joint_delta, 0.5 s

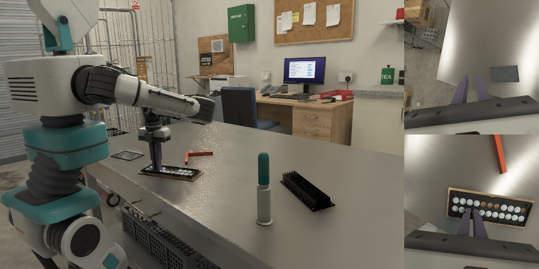R joints 67 29 -87 111 -112 89 71, 371 -76 29, 0 1 -100, 19 -98 -1, 9. L joints 95 67 -80 116 -104 100 48, 471 368 251, 31 23 -93, 8 -97 -21, 21. Torso joints 343. Base. Camera -490 -983 472, 77 59 -25, 59 -80 -6

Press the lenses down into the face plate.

R498493497490496501500501 L500499500499500500500500 B500500500
